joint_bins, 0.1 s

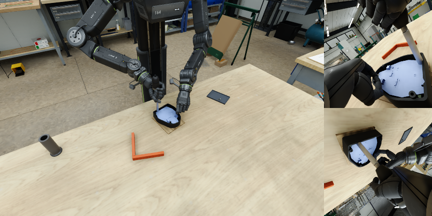R joints -4 58 -36 116 -29 -23 -26, 479 -256 151, 95 -29 -16, 20 89 -40, 0, tips 32 55 86, 17 29 61, 5 28 61, -7 23 59, -19 27 57. L joints 28 -1 -61 64 5 -24 32, 499 -167 42, 18 -33 -93, -75 56 -35, 0, tips 14 -35 90, 16 -42 91, 6 -38 53, -9 -36 47, -18 -35 43. Torso joints 806. Base. Camera 947 -495 617, -63 34 -70, 49 87 -1

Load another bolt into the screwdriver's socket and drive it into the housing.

128 128 128 128 128 128 128 0 127 129 128 128 128 128 128 128 128 128 128 128 128 128 128 128 128 128 128 128 128 128 0 128 128 128 128 128 128 128 128 128 128 128 128 128 128 128 128 128 128 128
